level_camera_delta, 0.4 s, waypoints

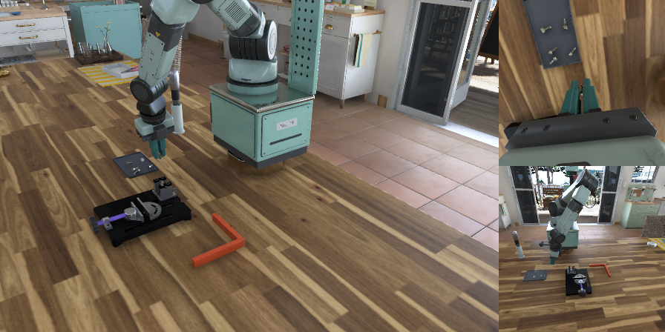R -262 528 1061, -4 97 25, 82 -11 56, 11. Camera 613, 0 47 88, 100 -1 0

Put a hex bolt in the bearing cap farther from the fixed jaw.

R517481422453505475489
